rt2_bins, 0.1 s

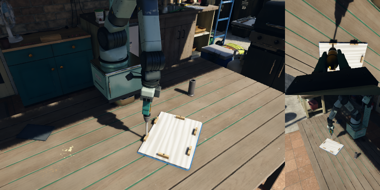R 381 -78 180, -6 -5 -100, -69 73 0, 32. Camera 930 -479 697, -69 47 -55, 56 83 1

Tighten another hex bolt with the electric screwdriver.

0 128 128 127 128 128 128 253
